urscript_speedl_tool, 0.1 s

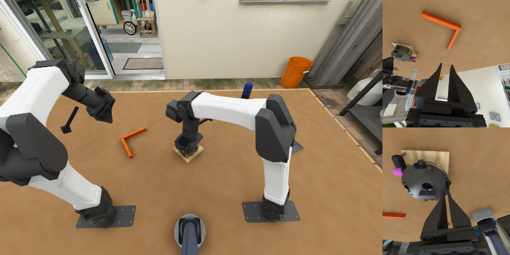R 9 562 383, -8 99 -15, 85 -1 -53, 8. L -337 459 444, 38 87 33, -65 -1 76, 21. Camera 1403, 0 75 66, 100 0 0

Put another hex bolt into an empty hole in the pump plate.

speedl(in_tool([0.000, 0.000, 0.000, 0.02, -0.05, -0.02]), a=5) # right
rq_move(241) # right
speedl(in_tool([0.000, 0.000, 0.000, 0.00, 0.00, 0.00]), a=5) # left
rq_move(185) # left
